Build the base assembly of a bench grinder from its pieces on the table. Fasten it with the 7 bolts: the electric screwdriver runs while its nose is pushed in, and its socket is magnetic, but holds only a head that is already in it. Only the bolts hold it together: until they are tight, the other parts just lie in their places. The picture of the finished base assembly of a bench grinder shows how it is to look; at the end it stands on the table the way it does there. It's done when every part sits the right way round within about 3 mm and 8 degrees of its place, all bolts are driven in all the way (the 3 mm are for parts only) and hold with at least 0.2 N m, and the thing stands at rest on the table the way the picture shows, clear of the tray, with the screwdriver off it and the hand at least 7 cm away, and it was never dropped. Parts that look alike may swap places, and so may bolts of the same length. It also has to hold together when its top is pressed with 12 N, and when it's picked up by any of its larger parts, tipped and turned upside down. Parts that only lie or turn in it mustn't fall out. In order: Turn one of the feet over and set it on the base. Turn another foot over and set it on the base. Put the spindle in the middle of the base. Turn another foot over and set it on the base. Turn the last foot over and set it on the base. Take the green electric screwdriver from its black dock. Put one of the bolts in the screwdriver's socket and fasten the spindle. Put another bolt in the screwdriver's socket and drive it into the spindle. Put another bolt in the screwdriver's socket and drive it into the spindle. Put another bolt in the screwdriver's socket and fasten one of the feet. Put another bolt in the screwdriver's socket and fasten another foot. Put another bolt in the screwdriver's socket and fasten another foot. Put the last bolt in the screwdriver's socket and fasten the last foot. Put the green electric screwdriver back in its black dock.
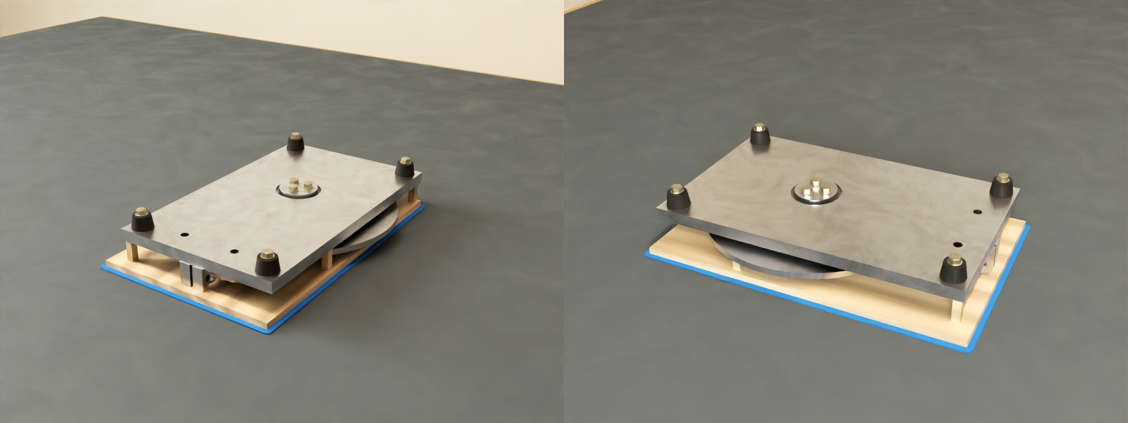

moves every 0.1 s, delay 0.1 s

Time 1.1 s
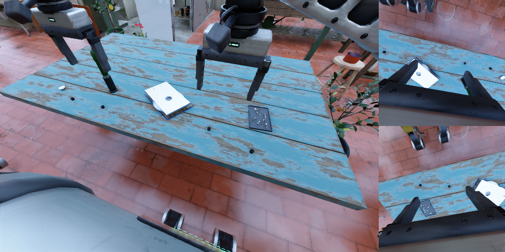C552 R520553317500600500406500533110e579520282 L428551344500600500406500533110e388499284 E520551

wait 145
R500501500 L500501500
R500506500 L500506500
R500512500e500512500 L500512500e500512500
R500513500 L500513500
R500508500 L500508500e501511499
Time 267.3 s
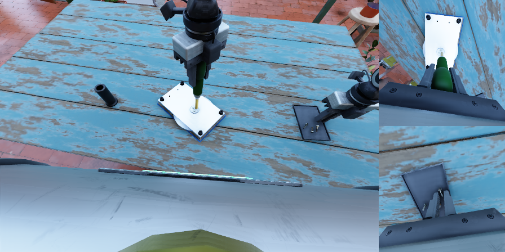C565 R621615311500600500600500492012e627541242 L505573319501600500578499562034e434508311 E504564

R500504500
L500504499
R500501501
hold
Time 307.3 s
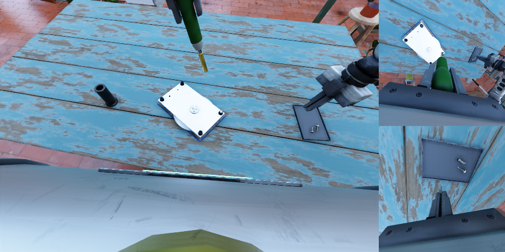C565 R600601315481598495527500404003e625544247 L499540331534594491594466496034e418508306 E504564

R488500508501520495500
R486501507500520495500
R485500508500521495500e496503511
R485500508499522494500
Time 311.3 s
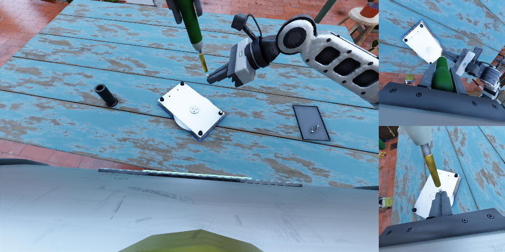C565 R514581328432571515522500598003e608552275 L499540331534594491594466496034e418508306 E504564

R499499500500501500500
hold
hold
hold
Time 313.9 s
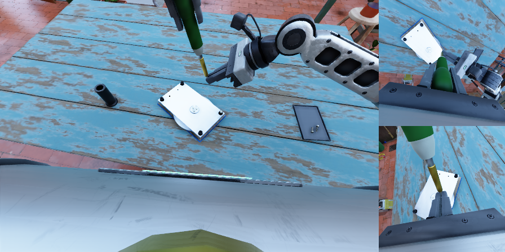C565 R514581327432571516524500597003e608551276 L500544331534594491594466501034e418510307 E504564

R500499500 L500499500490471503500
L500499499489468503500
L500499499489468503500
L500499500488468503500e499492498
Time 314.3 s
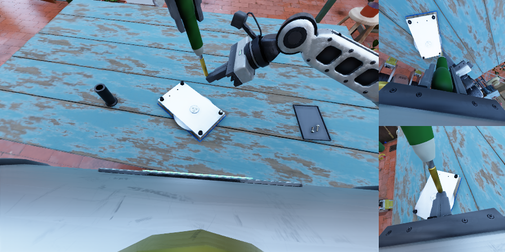C565 R513580328432571516524500597001e608551276 L500544331534593491584473547034e417507306 E504564

L500499500488468503500
L500499499489468503500
L500500499489468503500
L500499500489470503500e500492498
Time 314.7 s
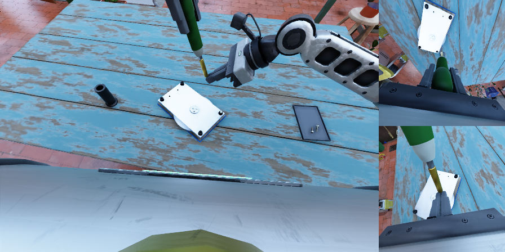C565 R513580328432571516524500597001e608551276 L500544331534594492553488584034e417505305 E504564

L500499500492477502500
L500499500496488501500
L500500500500501500500
L500500500503509499500
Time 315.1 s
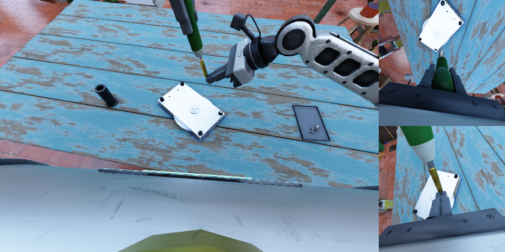C565 R513581328432571517524500597002e608551276 L500544331534594492528498596034e417503304 E504564

hold
hold
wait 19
R500500500500500500514
R500500500500500500510
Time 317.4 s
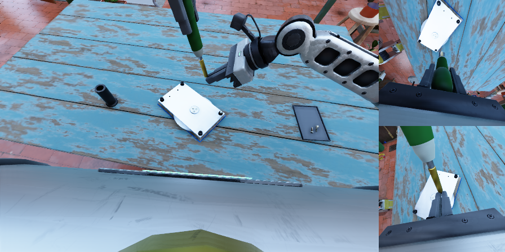C565 R513581328432571517524500597003e608551276 L500544331534594492535495593034e417504305 E504564

hold
hold
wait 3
R503501499
R507502497501499499500
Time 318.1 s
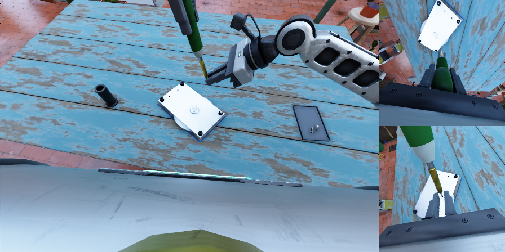C565 R514581328432571517524500597013e609551275 L500545331534594492535495593034e417504305 E504564

R519502494503497496500 L499499503500501500500
R532501490505494493500 L497500507501502501500
R544503487507491489500 L493503516504507504500
R551505485509488485503 L489508526507514508500
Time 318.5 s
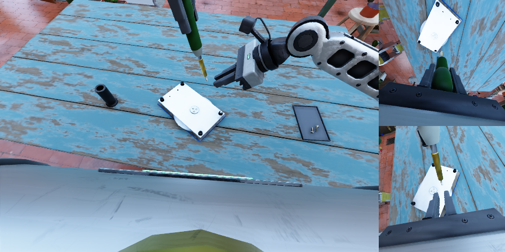C565 R522581325435574517519495598013e613549271 L500545332534594492537495593034e417504305 E504564

R553506485510485483500 L485519534508522513500e523500507
R554506485510483481495 L484530535510528517500
R555508485510481480500 L488533526508526516500
R555510484509479479500 L493532513505520512500
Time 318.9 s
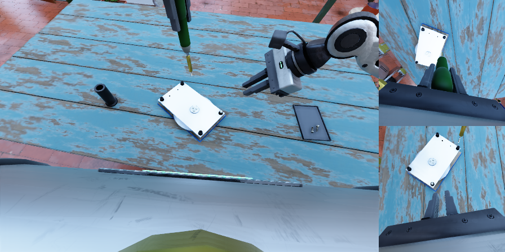C565 R547584318454587517490477597011e624539256 L493554347511599497568495573034e428506309 E504564

R555511483507478478500 L496524505503511507500
R554512483506478478500 L498514502
R554513484504477478500 L500506500
R554513485502477478500
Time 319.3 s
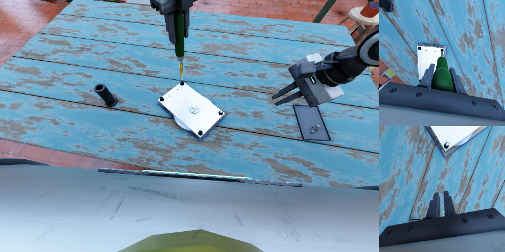C565 R568588312476596516457474586011e627534247 L492563349501600499578499563034e430508310 E504564

R553515486501478480500
R552518484500479481500
R551520484499481482500
R550522485498483484500
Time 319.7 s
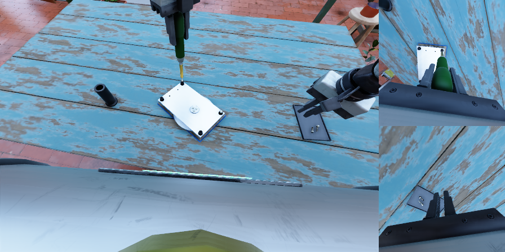C565 R595596304504599514423494563011e630528235 L492564349502600499578499563034e430509310 E504564

R541525491498486488500
R529529497498490491500
R515524500499494494500
R505515501
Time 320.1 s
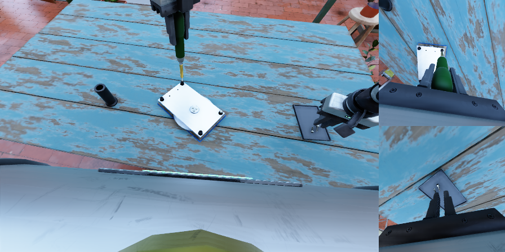C565 R610606301517598513413508548011e630527233 L492564349502600499578499563034e430509310 E504564

R501506501
hold
R500500500
hold
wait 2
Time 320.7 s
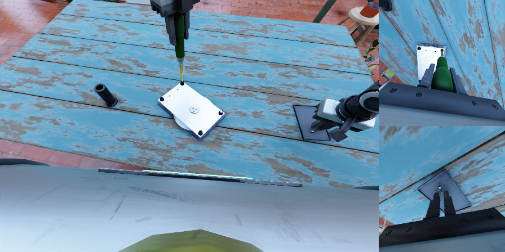C565 R611610302518597514412510547011e630529234 L492564349502600499578499563034e430509310 E504564

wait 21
L500500500
L500501500
L500503500
L499503500
L499503500
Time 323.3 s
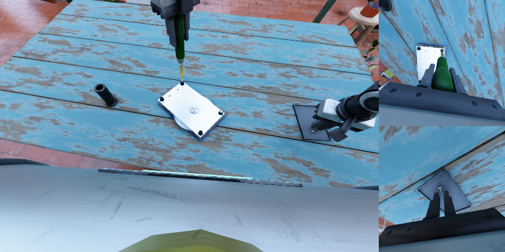C565 R611610302518597514412510547011e630529234 L491565349501600499578499563034e430509310 E504564

L500503500
L500504500
L500504500
L500504500
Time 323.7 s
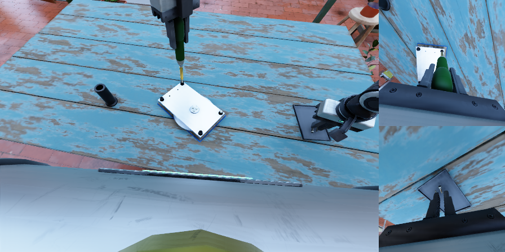C565 R611610302518597514412510547011e630529234 L491567349502600499578499563034e430510310 E504564

L500504500e500499500
L500504500
L500503500
L500503500
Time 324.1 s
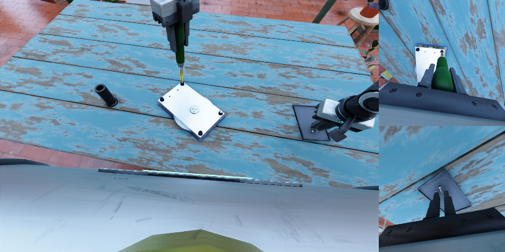C565 R611610302519597514412510547011e630529234 L491570349502600499578499563034e430511310 E504564

L500502500
L500499500
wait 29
R500501500 L500500500
R500503500 L500502500
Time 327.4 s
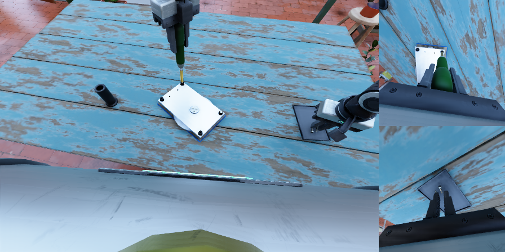C565 R611610302518597514412510547011e630529234 L491570349502600499578499563034e430511311 E504564

R501504500 L500504500
R501504501 L500506500
R501505502
R501505501
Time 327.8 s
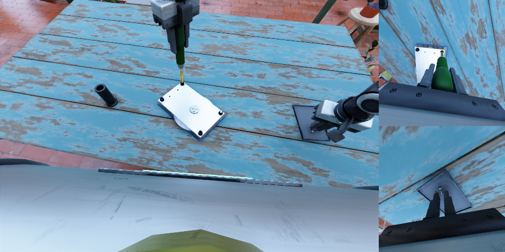C565 R611612302518597514412510547011e629530235 L491571349502600499578499563034e430512311 E504564

R502505501
R502505501 L500505500
R501504501
R500504501
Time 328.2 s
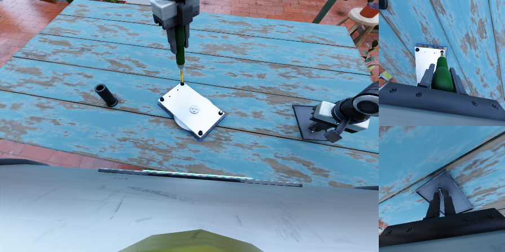C565 R612614302519597514412510547011e629530235 L492571349502600499578499563034e430512311 E504564

R500504501
R501503501 L500505500
R501502501
R500502501
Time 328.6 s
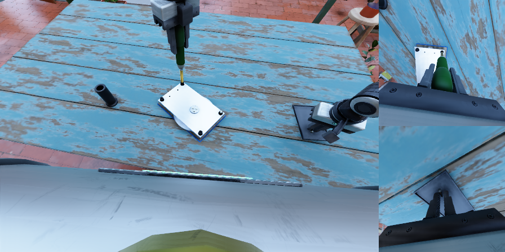C565 R612616303518597514412510547011e629531236 L492571349501600499578499563034e430512311 E504564

L500505500
R500500500
R500500500500500500489
hold
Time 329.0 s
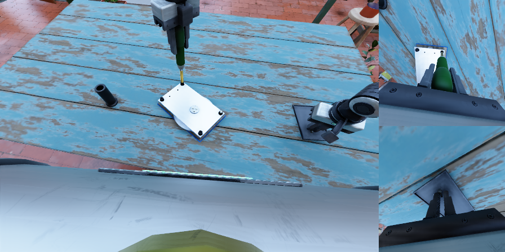C565 R612616303518597514412510547011e629531236 L492571349501600499578499563034e430512311 E504564

hold
hold
hold
L500505500
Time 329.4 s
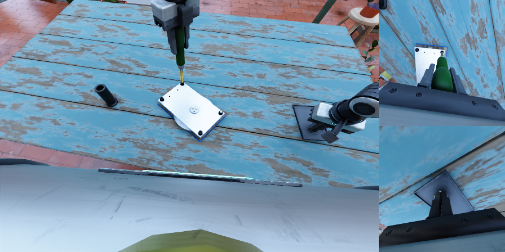C565 R612616303518597514412510547003e629531236 L492571349501600499578500563034e430512311 E504564

hold
L500505500
hold
L500505500
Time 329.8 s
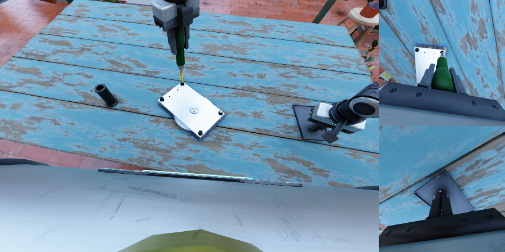C565 R612616303518597514412510547003e629531236 L492572349501600499578500563034e430512311 E504564

hold
L500505500
L500505500
L500506500
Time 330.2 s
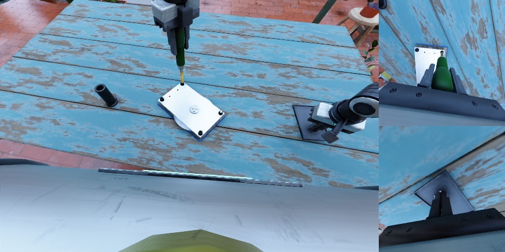C565 R612616303518597514412510547003e629531236 L492572349501600499578500563034e430513311 E504564

hold
hold
hold
L500505499
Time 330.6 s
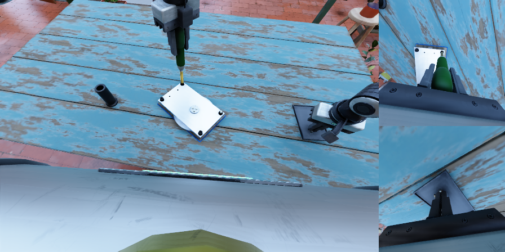C565 R612616303518597514412510547003e629531236 L492572349501600499578500563034e430513311 E504564

hold
L499505500500501500500
L499505500
hold
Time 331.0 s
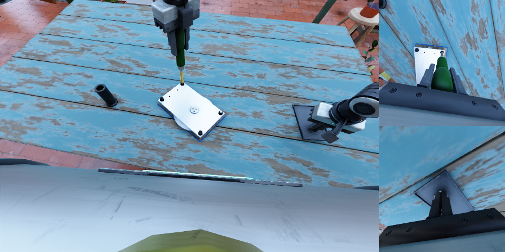C565 R612616303518597514412510547003e629531236 L492572349501600499578499563034e430513311 E504564

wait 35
R500499500 L499504500
R499496499 L499501500
R497490498500501501500 L500494499500501499500
R494478497501503503500 L500482499500506497500
